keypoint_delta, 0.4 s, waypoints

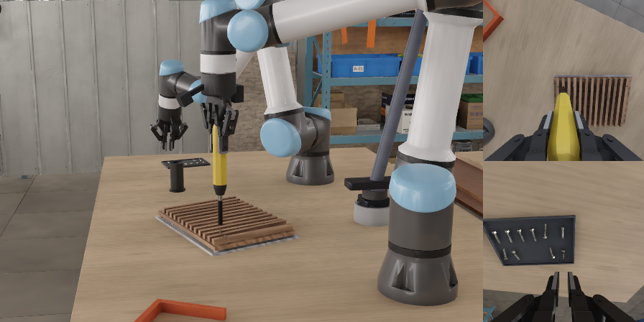R -253 468 2263, -10 95 30, -95 0 -31, 13. L -50 292 1441, 0 100 1, -50 -1 86, 29. Camera 539, 0 23 97, 100 0 0

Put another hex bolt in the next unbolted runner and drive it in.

R500500499 L500494501505500490495500506
